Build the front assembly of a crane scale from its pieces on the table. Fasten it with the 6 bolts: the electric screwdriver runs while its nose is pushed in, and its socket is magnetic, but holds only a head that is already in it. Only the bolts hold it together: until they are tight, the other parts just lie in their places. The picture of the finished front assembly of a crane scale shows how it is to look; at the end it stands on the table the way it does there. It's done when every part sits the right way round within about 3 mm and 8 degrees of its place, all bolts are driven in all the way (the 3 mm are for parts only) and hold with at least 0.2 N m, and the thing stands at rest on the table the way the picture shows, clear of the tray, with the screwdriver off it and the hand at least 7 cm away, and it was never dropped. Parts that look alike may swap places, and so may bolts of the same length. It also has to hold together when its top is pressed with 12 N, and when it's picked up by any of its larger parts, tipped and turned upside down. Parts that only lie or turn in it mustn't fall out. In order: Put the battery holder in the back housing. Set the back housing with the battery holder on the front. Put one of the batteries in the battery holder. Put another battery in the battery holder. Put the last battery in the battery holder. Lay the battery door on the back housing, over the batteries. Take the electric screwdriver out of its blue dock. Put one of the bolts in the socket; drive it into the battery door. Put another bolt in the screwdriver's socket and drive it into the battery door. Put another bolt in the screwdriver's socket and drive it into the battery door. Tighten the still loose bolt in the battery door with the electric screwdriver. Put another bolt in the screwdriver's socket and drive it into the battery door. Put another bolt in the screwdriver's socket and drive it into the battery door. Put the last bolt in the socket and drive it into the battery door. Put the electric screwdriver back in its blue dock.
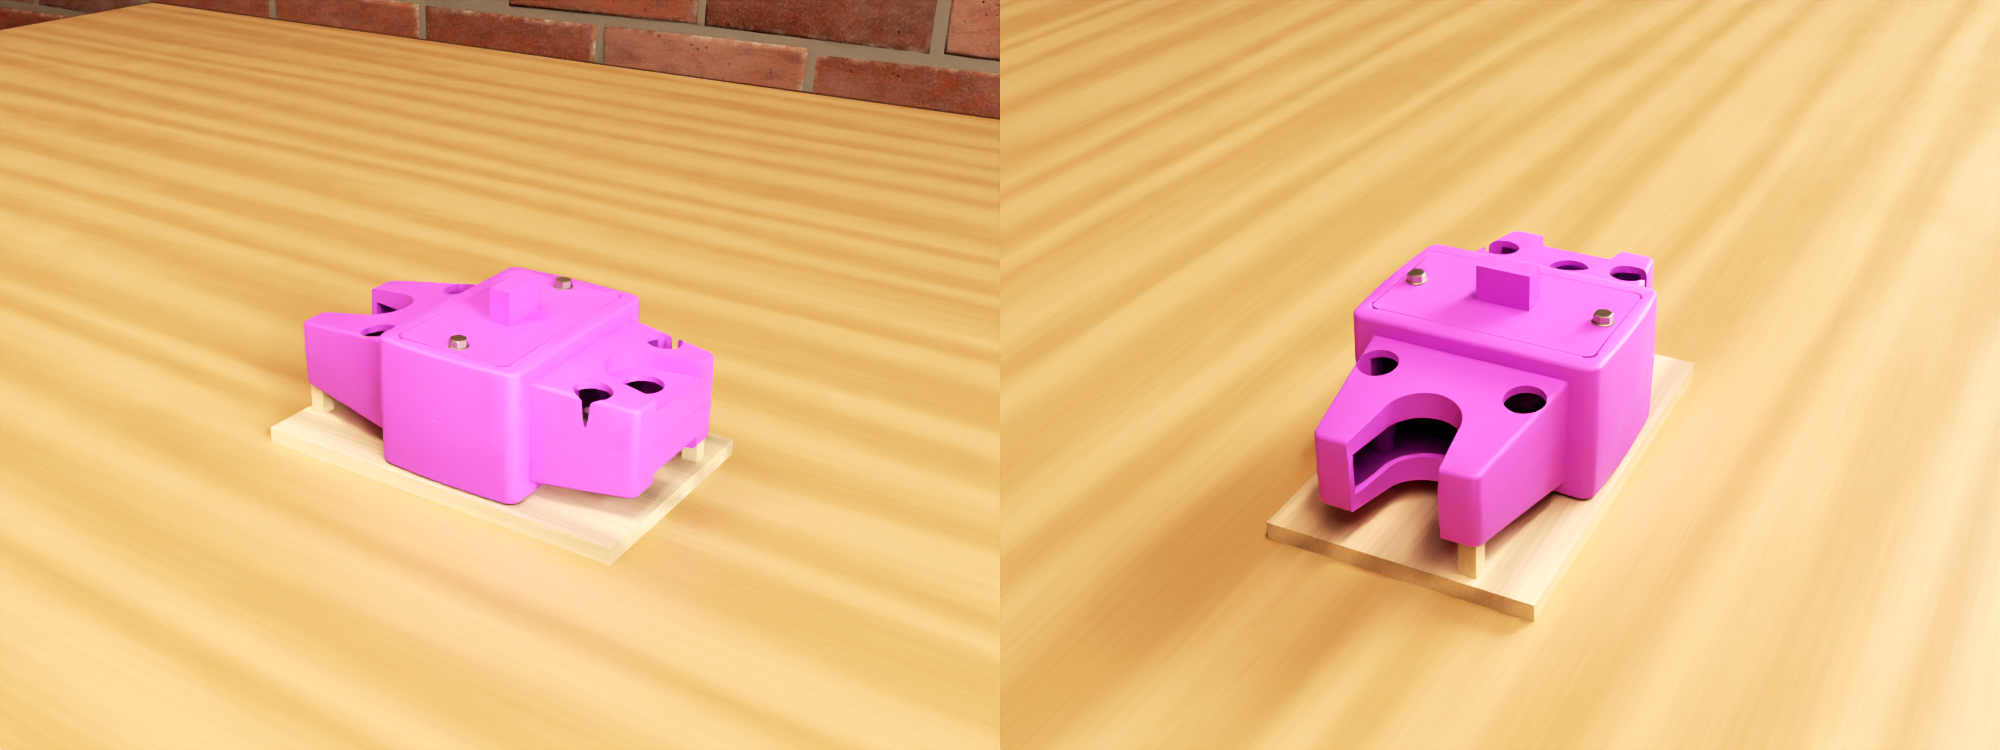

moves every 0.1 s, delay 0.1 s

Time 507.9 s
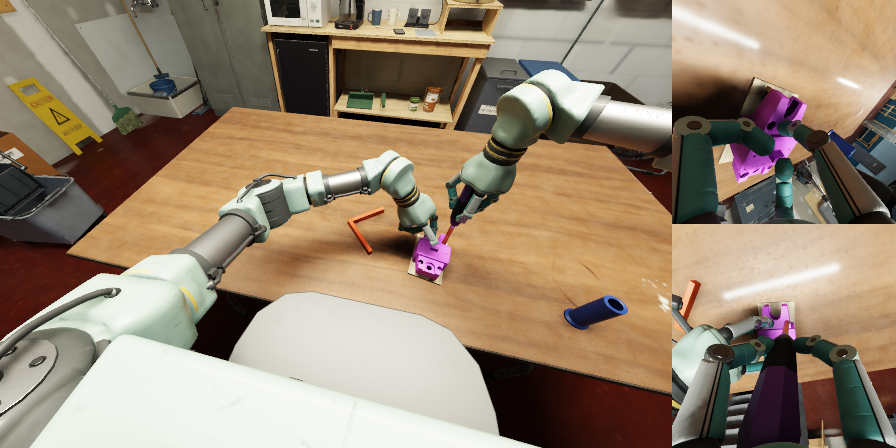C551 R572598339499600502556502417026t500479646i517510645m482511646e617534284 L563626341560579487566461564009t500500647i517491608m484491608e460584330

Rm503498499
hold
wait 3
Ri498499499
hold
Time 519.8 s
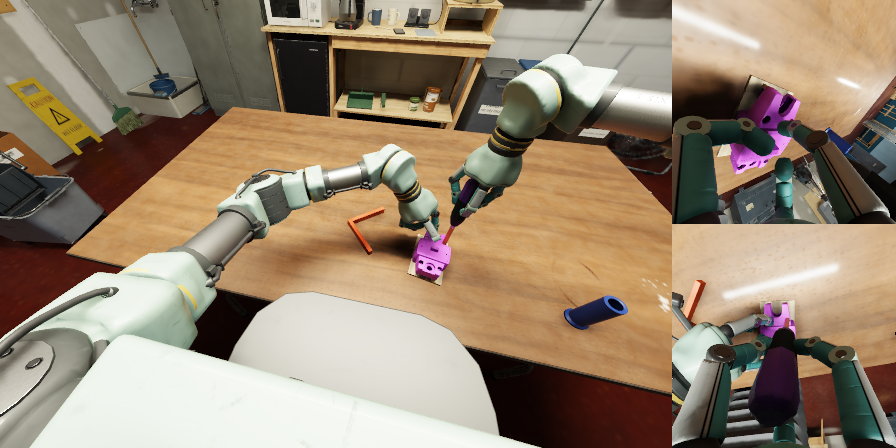C551 R571594339499600501556502417022t500478647i515510645m485509645e617531283 L563622342559579487566461564009t500500646i517491608m484491608e460582330

hold
hold
hold
hold
hold
hold
Rt500509497
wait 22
Ri490494495
hold
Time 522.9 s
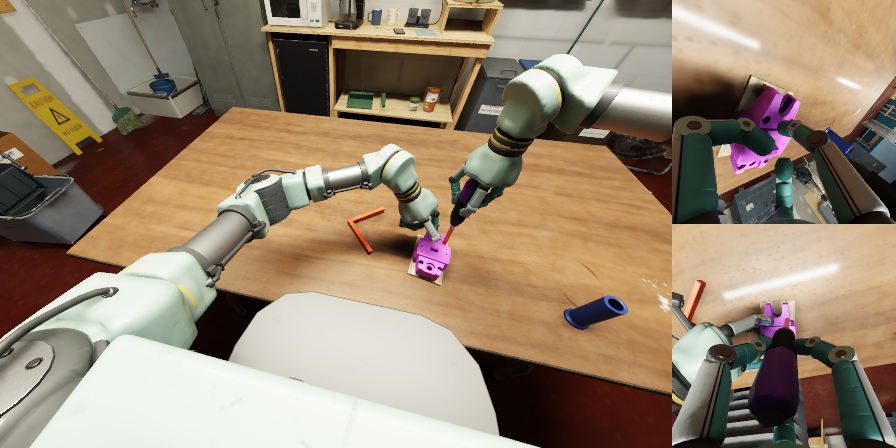C551 R571594339499600502556502417022t500478647i515510645m485509645e617531283 L563622342559579487566461564009t500500646i517491608m484491608e460582330

hold
Rt500509496i492494496m507495496
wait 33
Ri491494496
hold
hold
hold
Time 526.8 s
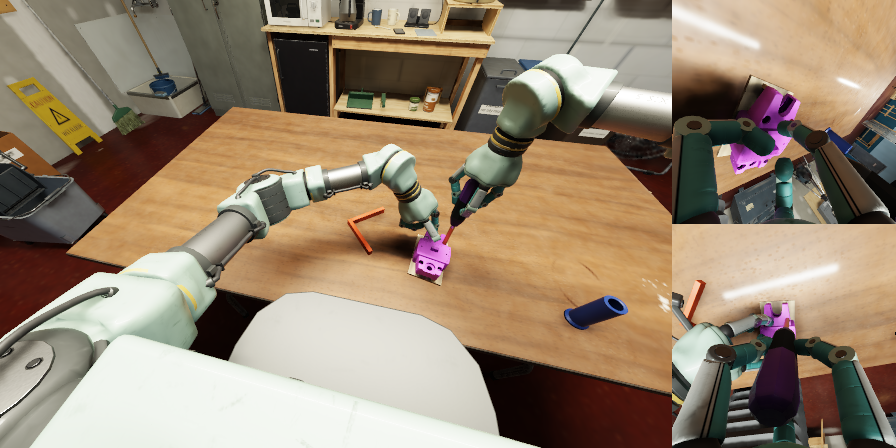C551 R571594339499600501556502417022t500479647i515510645m485509645e617531283 L563622342559579487566461564009t500500646i517491608m484491608e460582330

hold
hold
hold
hold
hold
hold
hold
hold
hold
hold
hold
hold
hold
hold
hold
hold
hold
hold
hold
hold
hold
hold
hold
hold
hold
Rm508495496
hold
hold
hold
hold
hold
hold
hold
hold
Ri491493495
hold
hold
hold
hold
hold
hold
hold
hold
hold
hold
hold
hold
hold
hold
hold
hold
hold
hold
hold
hold
hold
hold
hold
hold
hold
hold
hold
hold
hold
hold
hold
Rt500508497
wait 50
R499501499t500504498i495497498m504498498
Rt500499500i499500500m501500500
Rt500498500i501501500m499501500
Rt500497500i503502500m497502500
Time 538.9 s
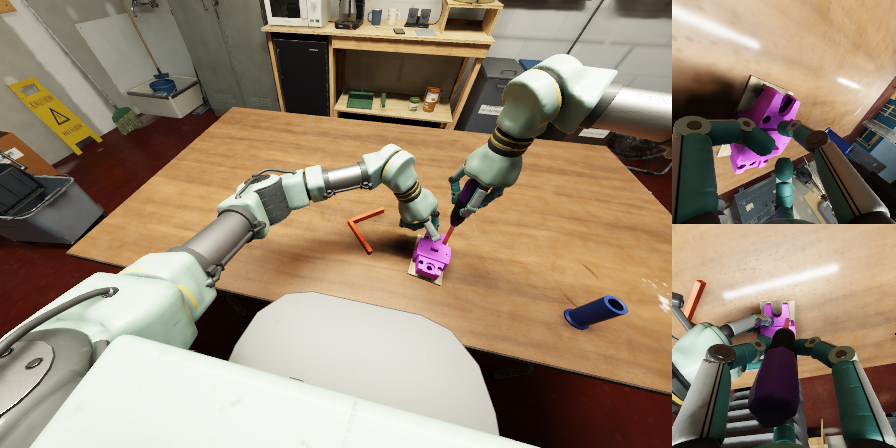C551 R571594339499600502556502417023t500478647i515510645m485509645e617531283 L563622342559579487566461564009t500500646i517491608m484491608e460582330

Rt500497500i504502500m496502500
hold
hold
hold
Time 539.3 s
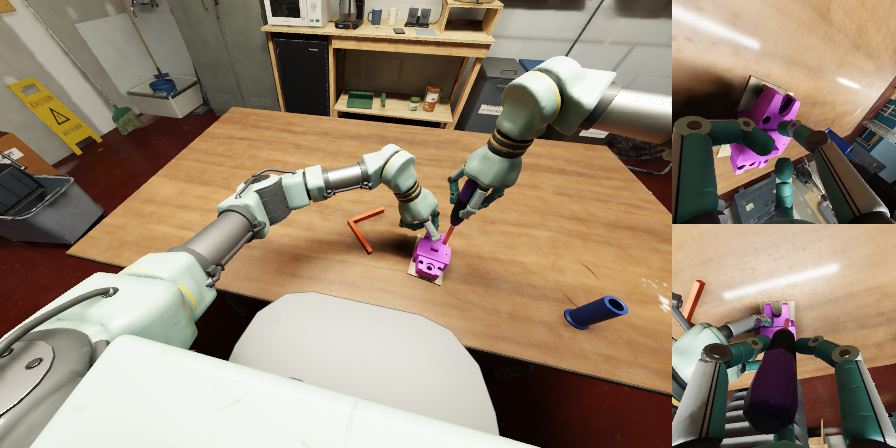C551 R571594339499600501556502417030t500474647i518512645m482511645e617532283 L563622342559579487566461564009t500500646i517491608m484491608e460582330

R499499498
R499499497
R499499496
R499499496
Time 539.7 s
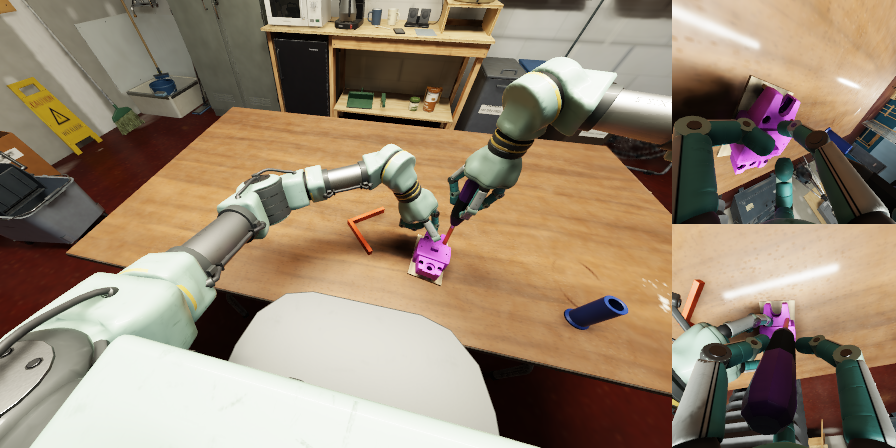C551 R571594338499600502556502417032t500473647i519513645m481512645e617532283 L563622342559579487566461564009t500500646i517491608m484491608e460582330

R499499496
R499498496
R499498496
hold
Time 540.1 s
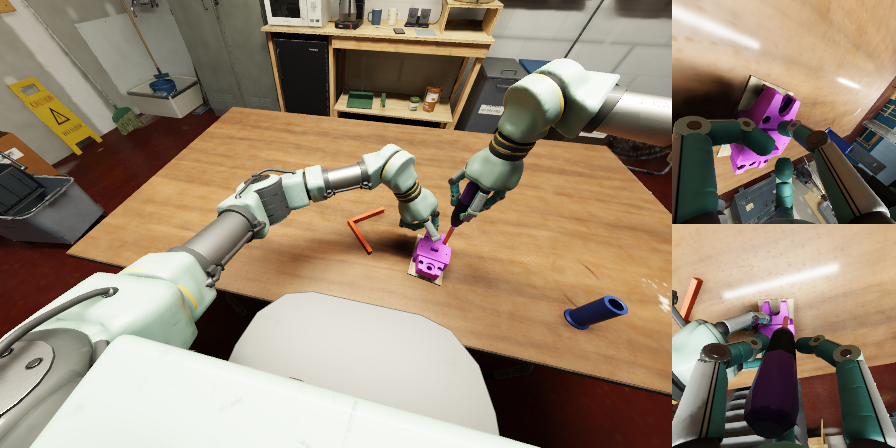C551 R572594337499600502556502417032t500473647i519513645m481512645e618532282 L563622342559579487566461564009t500500646i517491608m484491608e460582330

Ri501500500m499500500
Ri502500501m497501501
Ri503500501
Rm497501501
Rm498501501
Ri502501501
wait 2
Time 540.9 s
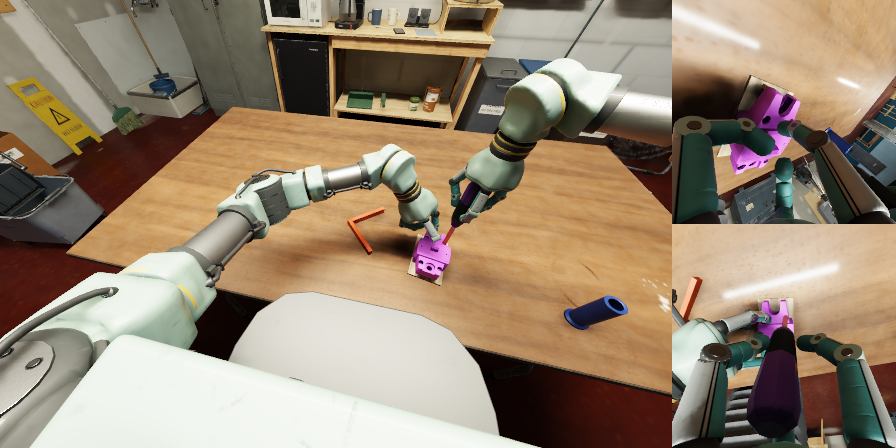C551 R572594337499600502556502417036t500473647i523513647m478513646e618532282 L563622342559579487566461564009t500500646i517491608m484491608e460582330

hold
hold
hold
hold
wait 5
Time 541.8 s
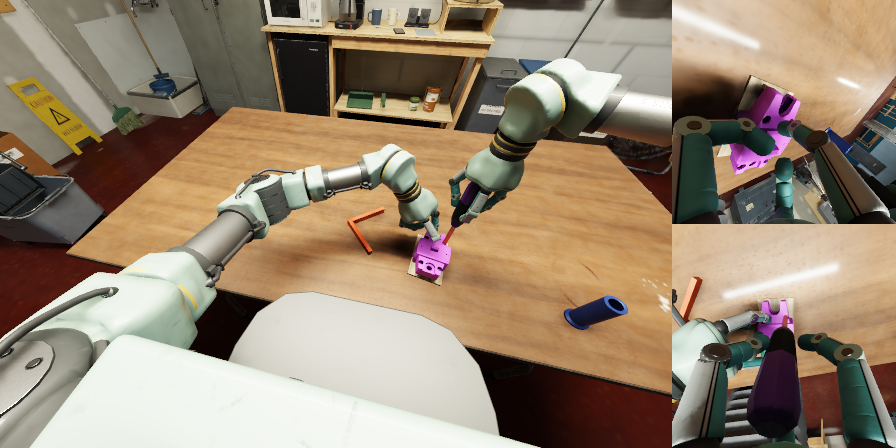C551 R572594337499600502556502417037t500473647i523513647m478513646e618532282 L563622342559579487566461564009t500500646i517491608m484491608e460582330

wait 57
Rt500503499i498499499m501499500
Rt500506499i495497499m504498500
Rt500506500i495497500
Rm504498500
Rt500501500i500499500m500499500
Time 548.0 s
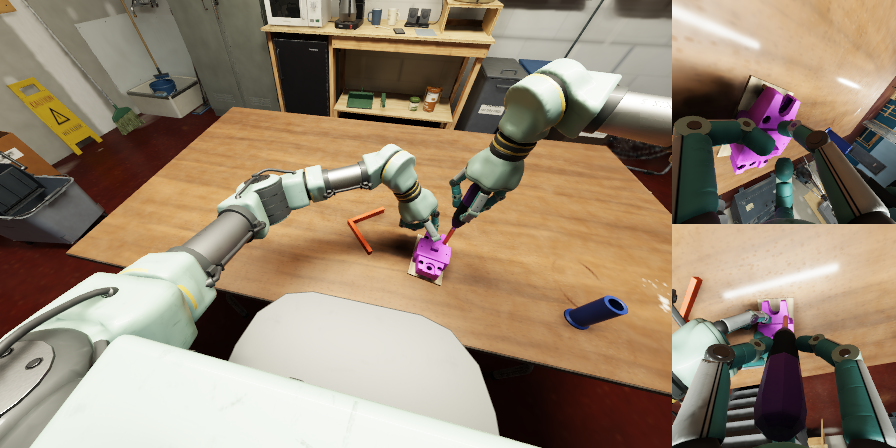C551 R572594337499600502556502417030t500478647i520512647m480512647e618532282 L563622342559579487566461564009t500500646i517491608m484491608e460582330

Ri499499499m501499499
hold
R499500500
R499501500
R499502500
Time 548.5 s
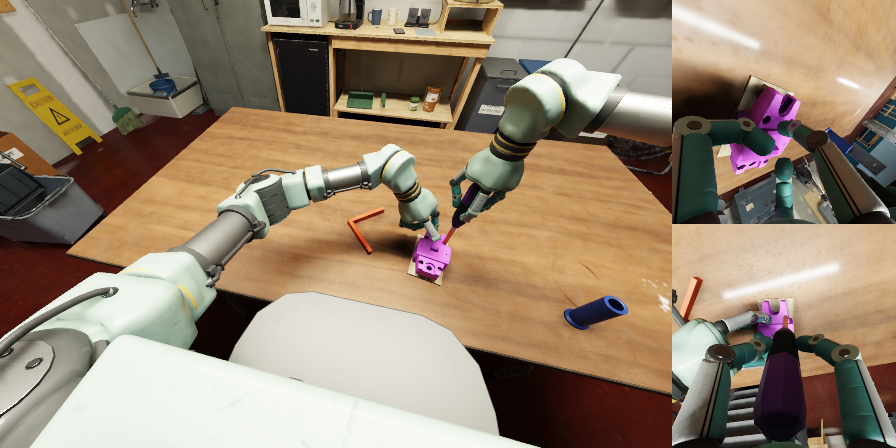C551 R572594337499600502556502417030t500478647i520512647m480511646e618532282 L563622342559579487566461564009t500500646i517491608m484491608e460582330

R499504499
R500505499
R500505499
R500504500
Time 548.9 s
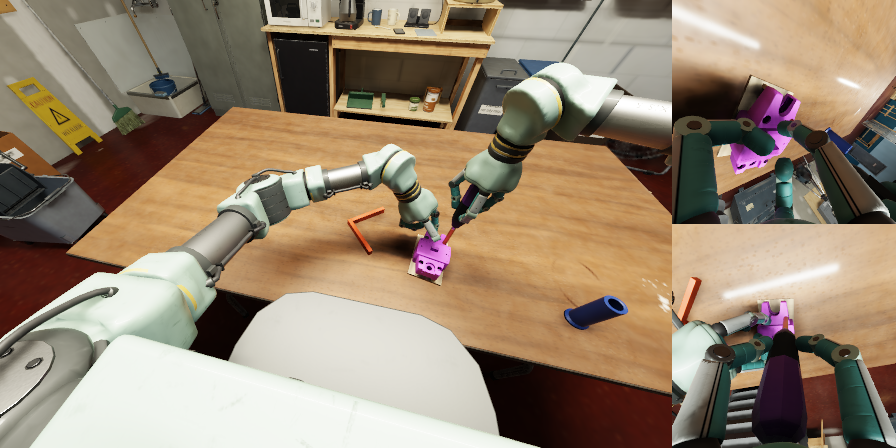C551 R572596337499600502556502417030t500477647i520512647m480512646e618533282 L563622342559579487566461564009t500500646i517491608m484491608e460582330

R499505500
R499505499
R499505499
hold
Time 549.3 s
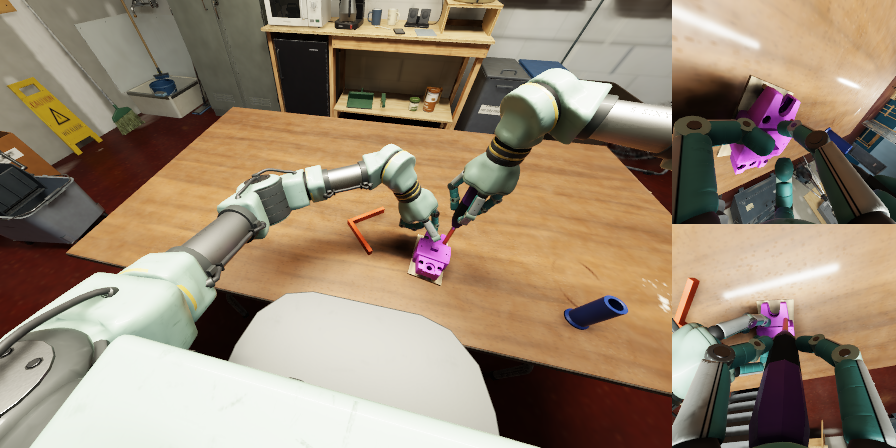C551 R572597337499600502556502417030t500477647i520512647m480512646e618533283 L563622342559579487566461564009t500500646i517491608m484491608e460582330

R499502499
Ri499498499
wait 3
Ri499499500
hold
hold
Rt500503499i498498500
Rt500506498i494495498m505496499
Rt500509496i490493496m509494496
Rt500510496i490493495m510493496
hold
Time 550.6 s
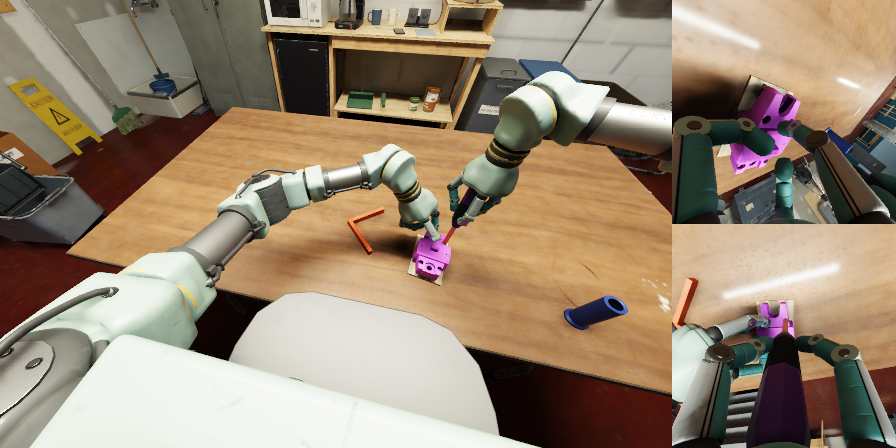C551 R572598337499600502556502417028t500478646i519511646m481511646e618534283 L563622342559579487566461564009t500500646i517491608m484491608e460582330

hold
hold
hold
hold
hold
hold
hold
hold
hold
hold
Ri491493496m509493496
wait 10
Rm508493496
hold
hold
Rt500510496
Ri492492496
hold
hold
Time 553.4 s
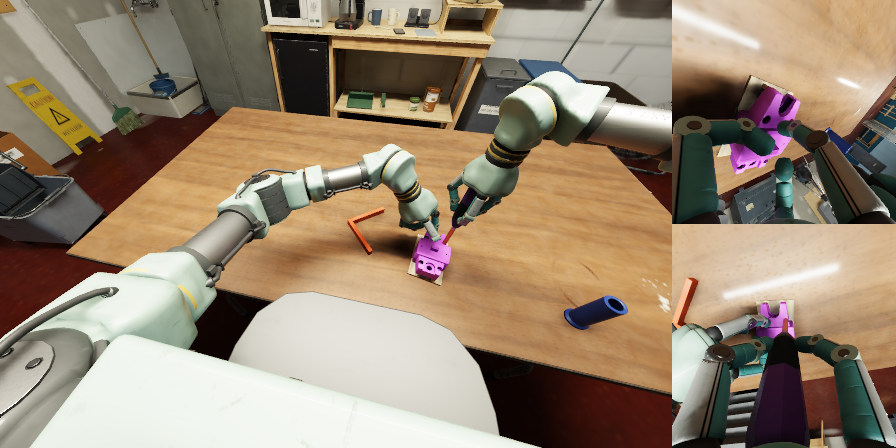C551 R572598337499600502556502417028t500478646i519511646m481511646e618534283 L563622342559579487566461564009t500500646i517491608m484491608e460582330

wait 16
Rm508493497
hold
hold
hold
hold
hold
hold
hold
hold
hold
hold
hold
hold
hold
Rt500511495
hold
Ri493492496
hold
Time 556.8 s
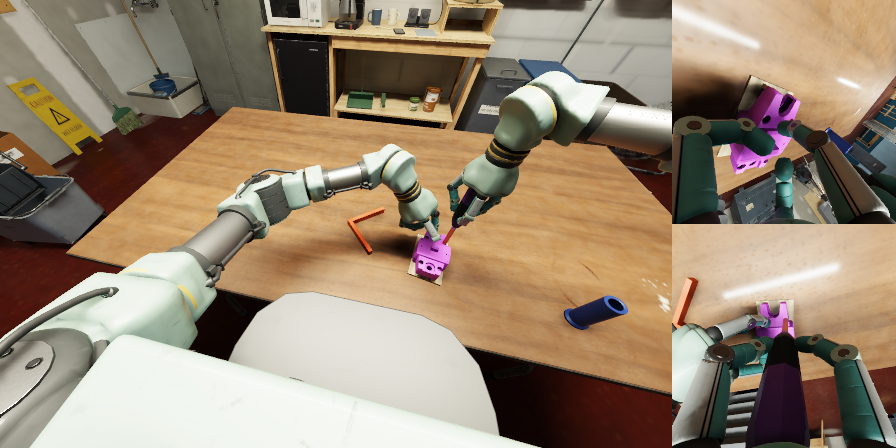C551 R572598337499600502556502417028t500478646i519511646m481511646e618534283 L563622342559579487566461564009t500500646i517491608m484491608e460582330

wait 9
Rm507493496
hold
hold
hold
hold
Rm507493497
hold
hold
hold
hold
hold
hold
hold
hold
Ri492493497
Rt500509497i495495498m505494498 L499500497
Rt500507497i496496498m503496498 L499501495
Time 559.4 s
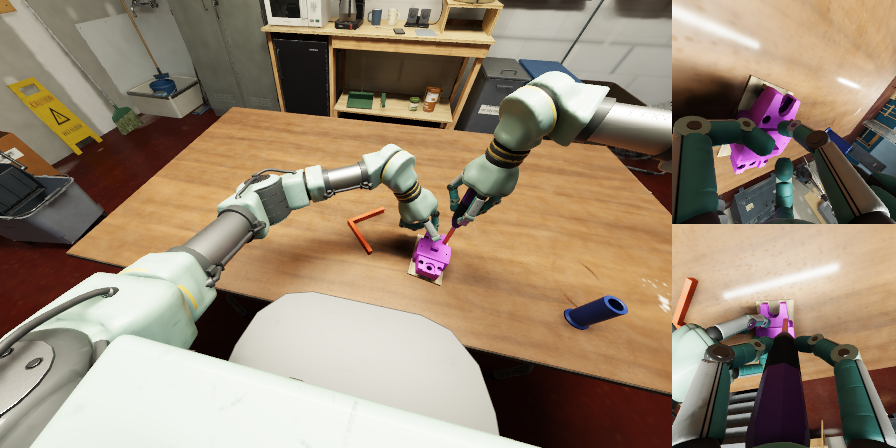C551 R572598337499600502556502417028t500478646i519511646m481511646e618534283 L563622342559579487566461564009t500500646i517491608m484491608e460582330

Rt500506498i497496499m503497499 L500503494
Rt500505498i498497499m502497499 L500503497
Rt500504498 L500503498
Ri498498499m502498499
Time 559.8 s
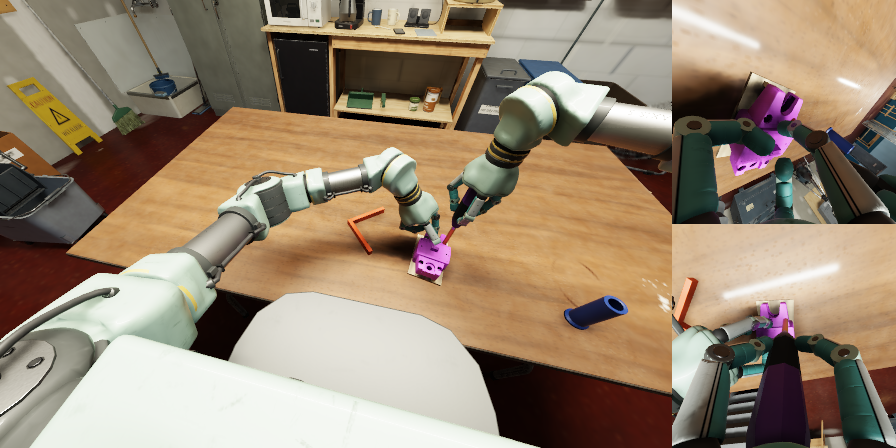C551 R572598337499600502556502417029t500477646i520511646m480511646e618534283 L563623340559580487566461564009t500500646i517491608m484491608e460583330

L499500499
Rt500504499i499498499 L498500499
L498501499
Rm501498500 L498502499
